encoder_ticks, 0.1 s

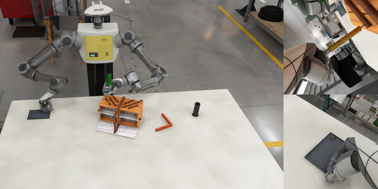R joints 18 60 -41 133 26 -112 140, 491 -386 6, 19 12 -97, 15 -98 -9, 0, tips 19 44 122, 20 57 123, 7 47 74, -11 44 67. L joints 46 42 -35 96 -76 28 50, 697 23 281, 89 -45 -6, 45 89 5, 0, tips 23 -65 115, 22 -42 71, 6 -40 72, -10 -37 65. Torso joints 633. Base. Camera 2077 -5 1333, -78 15 -60, 15 99 5
2249,2734,1580,3562,2342,768,3646,0,19,44,122,20,57,123,7,47,74,-11,44,67,2572,2527,1648,3139,1179,2368,2619,0,23,-65,115,22,-42,71,6,-40,72,-10,-37,65,633,0,0,2048

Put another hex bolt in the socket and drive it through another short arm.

2249,2734,1579,3561,2341,769,3646,0,19,46,121,20,56,123,7,48,74,-11,44,67,2574,2529,1647,3137,1180,2371,2622,0,25,-71,110,23,-49,60,6,-49,63,-11,-47,58,633,0,0,2048
